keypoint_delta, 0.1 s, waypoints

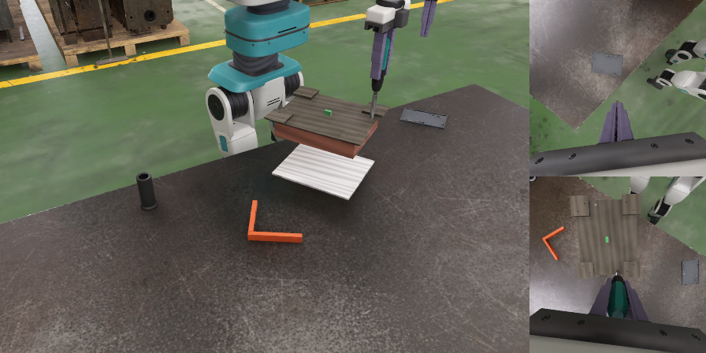R 286 480 1095, 0 100 0, 64 0 76, 27. L 539 540 1556, 0 100 1, -99 0 16, 2. Base. Camera 802, 0 59 81, 100 0 0

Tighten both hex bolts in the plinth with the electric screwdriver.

R500499500506501508494501493 L500500501504501499495501500 B500500500
